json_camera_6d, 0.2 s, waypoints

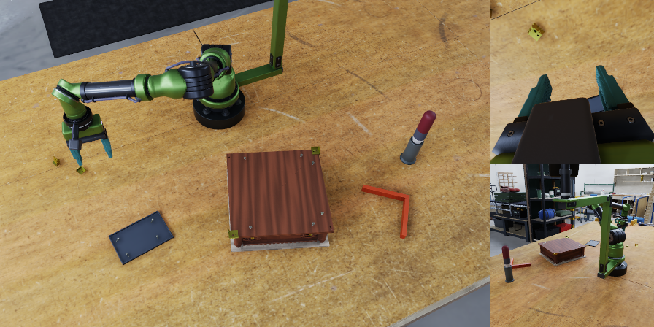R -412 -22 1218, 3 66 75, 95 -25 18, 70. Camera 1097, 1 -58 -81
{"arm": {"position": [-0.412, -0.022, 1.218], "rotation": [-0.308, -0.706, 0.638, 0.951, -0.251, 0.181], "gripper": 0.070}}

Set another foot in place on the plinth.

{"arm": {"position": [-0.452, -0.032, 1.242], "rotation": [-0.178, -0.721, 0.670, 0.984, -0.141, 0.110], "gripper": 0.070}}
